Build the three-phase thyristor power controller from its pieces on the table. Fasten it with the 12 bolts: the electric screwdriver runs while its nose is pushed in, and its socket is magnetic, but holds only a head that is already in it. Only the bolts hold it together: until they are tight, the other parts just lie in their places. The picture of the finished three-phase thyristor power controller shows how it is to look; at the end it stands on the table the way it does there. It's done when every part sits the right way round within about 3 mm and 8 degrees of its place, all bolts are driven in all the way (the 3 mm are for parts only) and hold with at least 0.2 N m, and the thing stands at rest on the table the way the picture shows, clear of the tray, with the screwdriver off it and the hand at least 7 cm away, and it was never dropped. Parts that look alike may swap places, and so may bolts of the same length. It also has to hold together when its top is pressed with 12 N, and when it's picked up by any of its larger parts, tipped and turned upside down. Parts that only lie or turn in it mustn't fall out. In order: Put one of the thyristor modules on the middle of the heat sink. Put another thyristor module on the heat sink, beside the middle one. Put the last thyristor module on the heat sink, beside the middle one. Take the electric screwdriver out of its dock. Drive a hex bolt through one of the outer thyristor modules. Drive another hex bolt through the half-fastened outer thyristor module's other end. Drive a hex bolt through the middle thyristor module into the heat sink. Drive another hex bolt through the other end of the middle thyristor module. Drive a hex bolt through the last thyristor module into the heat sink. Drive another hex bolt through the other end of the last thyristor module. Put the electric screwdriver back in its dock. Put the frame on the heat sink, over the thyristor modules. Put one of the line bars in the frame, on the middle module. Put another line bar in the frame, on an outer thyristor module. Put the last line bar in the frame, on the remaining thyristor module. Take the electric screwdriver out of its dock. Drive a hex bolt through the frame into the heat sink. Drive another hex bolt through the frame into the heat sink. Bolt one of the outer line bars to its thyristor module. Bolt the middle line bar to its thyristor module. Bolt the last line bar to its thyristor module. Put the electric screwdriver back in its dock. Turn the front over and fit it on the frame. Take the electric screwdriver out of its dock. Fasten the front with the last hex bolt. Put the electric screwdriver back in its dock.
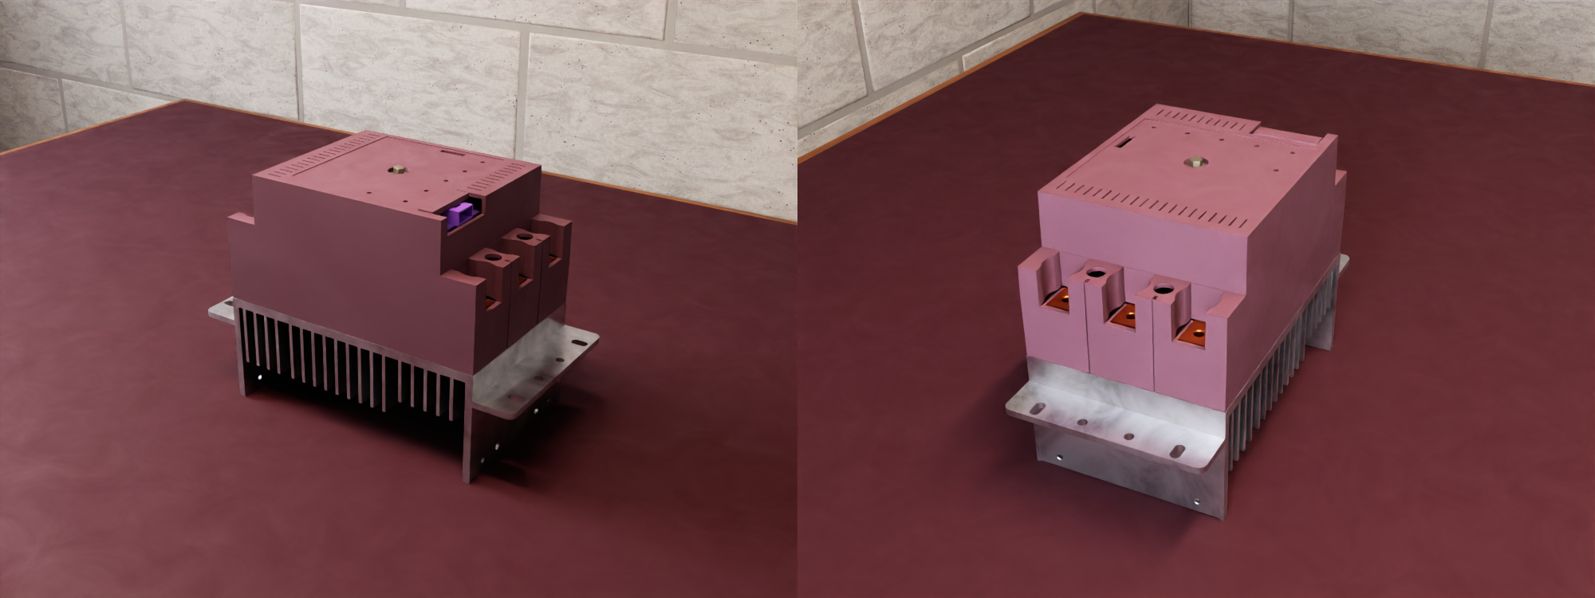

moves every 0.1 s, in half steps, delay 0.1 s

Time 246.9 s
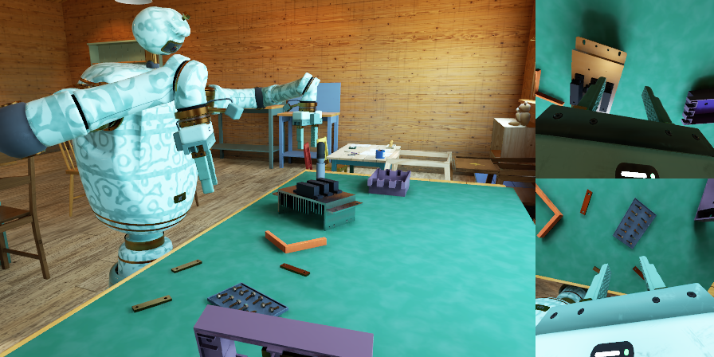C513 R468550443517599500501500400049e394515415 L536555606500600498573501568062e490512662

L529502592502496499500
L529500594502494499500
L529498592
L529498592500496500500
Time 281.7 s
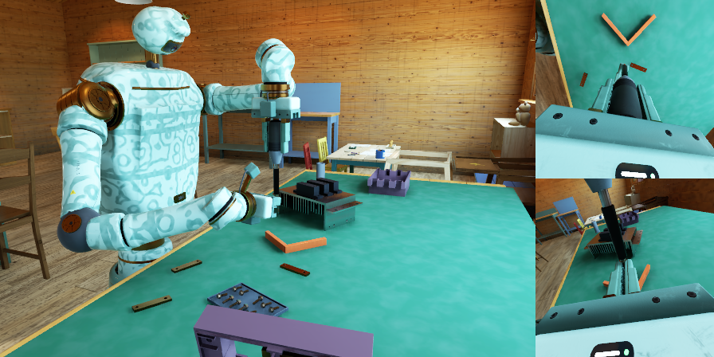C513 R503571490557518580582499442004e400570444 L503539489500600500584500445037e505507558

L498502501500516500500
L498502501500524500500
L499500503500528500500
L499500503500530500500
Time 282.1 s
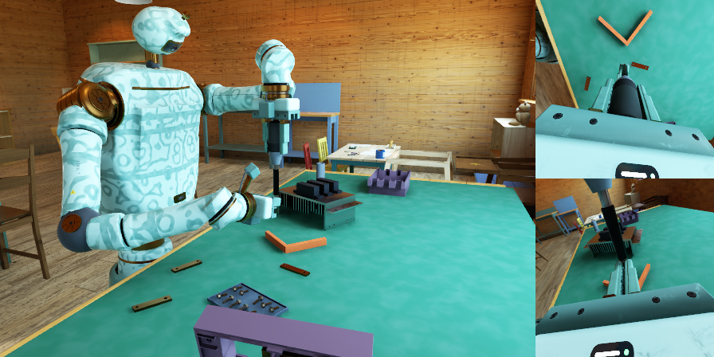C513 R503571490557519580582499442004e400570444 L503540489500600500575500434037e504508558

L499502503500530500500e503500503
L498502501500526500500
L498500501500520500500
L498500501499512498500
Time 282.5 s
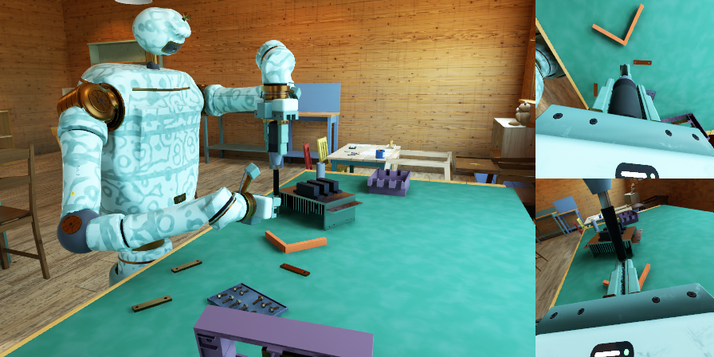C513 R503571490557519580582499442004e400571443 L503540489500600500560500420037e505508558

hold
hold
L498500501500500500500
L498500501
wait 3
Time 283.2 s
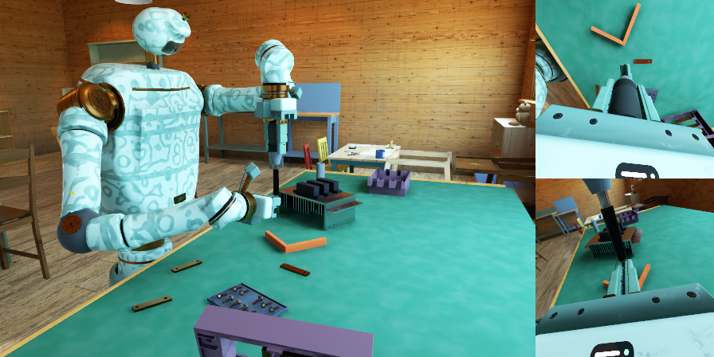C513 R503571490557519580582499442004e400571443 L503540489500600499557499418037e505509558

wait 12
L498502501500496500500
L498502501500490500500
L500500500498478501500
L500500500498462501500
L498498501500454500500
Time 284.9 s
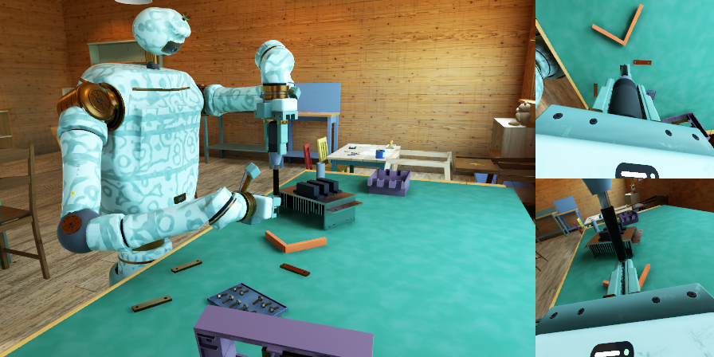C513 R503571490557518580582499442004e400571443 L503540489500600499563499423037e505508558

L498496501500454500500
L498496501498468501500
L500498500500496500500
L500498500500522500500
